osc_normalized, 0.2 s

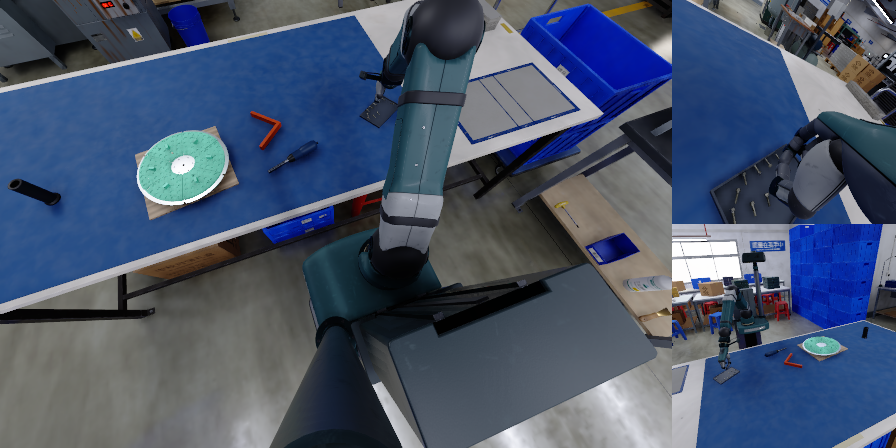R 649 -236 59, 8 12 -99, 82 -57 0, 0, tips 18 40 105, 20 53 107, 6 45 63. Base. Camera -8 155 677, 34 -12 -93, -33 -95 0

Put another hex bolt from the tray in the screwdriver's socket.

[0.046, 0.277, 0.021, -0.008, -0.011, 0.116, 1.00, 0.000, 0.000, 0.000, 0.000, 0.000, 0.000, 0.000, 0.000, 0.000, 0.000, 0.000, 0.000]
